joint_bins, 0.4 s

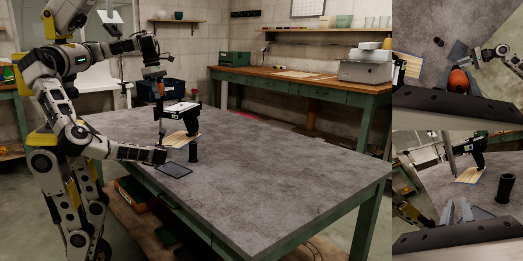R joints 35 34 -61 71 133 -60 75, 417 -42 861, -9 96 -26, 100 10 0, 17. L joints 103 17 -93 102 90 -81 60, 428 -16 1092, 23 -11 -97, -43 -90 0, 34. Torso joints 480. Base. Camera 567 -1196 1336, 1 95 -32, 100 -1 0

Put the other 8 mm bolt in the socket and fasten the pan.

177 113 94 90 99 61 117 30 144 155 140 125 146 106 124 56 128 128 128 128
